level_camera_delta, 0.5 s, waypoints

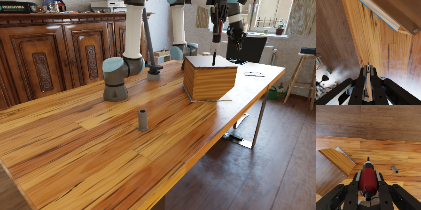R 243 68 874, 1 100 0, -60 0 -80, 30. L 528 213 1358, 27 95 -12, -62 27 74, 6. Camera 489, 0 43 90, 100 -1 0

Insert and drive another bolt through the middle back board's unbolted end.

R500499500500500500490 L384500349529521480494
